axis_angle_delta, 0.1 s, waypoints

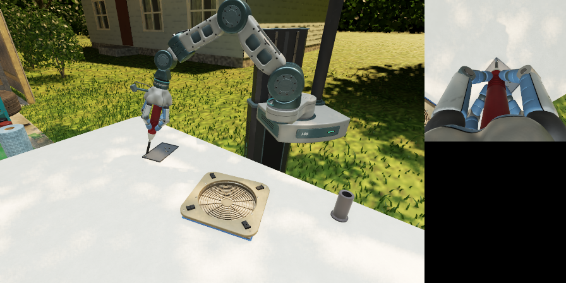R -8 -589 150, 4 -29 -96, -76 61 -22, 27, tips 0 -21 156, 24 0 156, 0 25 156, -23 0 157. Base. Camera 879 -498 523, -87 15 -47, 17 98 0

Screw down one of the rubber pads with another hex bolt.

position: -1.6 6.7 -4.1; rotation: -0.98 -0.13 0.15 28.7; gripper: 1.3; thumb: 0.1 2.2 -1.2; index: -3.9 -0.3 -2.6; middle: 0.4 -3.5 -2.1; ring: 3.9 -0.3 -2.6
base: 0.0 0.0 -0.1
